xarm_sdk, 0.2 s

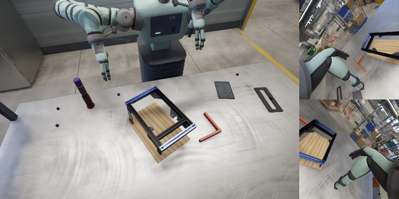R 448 -364 321, 0 1 -100, 100 0 0, 81, tips 13 -10 103, 18 89 104, 3 89 105. L 437 20 395, 0 1 -100, -100 0 0, 81, tips 13 10 103, 18 -89 104, 3 -90 105. Base. Camera 994 -276 744, -63 10 -77, 20 98 -4
right.set_servo_cartesian([448.0, -363.8, 320.8, -179.7, -0.5, 89.9])
right.set_gripper_position(850)
right.move_thumb(12.6, -10.3, 103.3)
right.move_index(17.8, 89.0, 104.3)
right.move_middle(3.4, 89.5, 105.3)
left.set_servo_cartesian([436.8, 19.6, 394.7, 179.8, 0.5, -90.0])
left.set_gripper_position(850)
left.move_thumb(12.7, 10.3, 103.3)
left.move_index(17.8, -89.0, 104.3)
left.move_middle(3.4, -89.5, 105.2)
base.move(0.0, 0.0, 0.0)

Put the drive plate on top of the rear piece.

right.set_servo_cartesian([447.7, -357.2, 323.4, -179.8, -0.2, 89.9])
left.set_servo_cartesian([436.7, 26.6, 394.8, 179.8, 0.2, -90.0])
base.move(0.1, 37.7, 0.0)
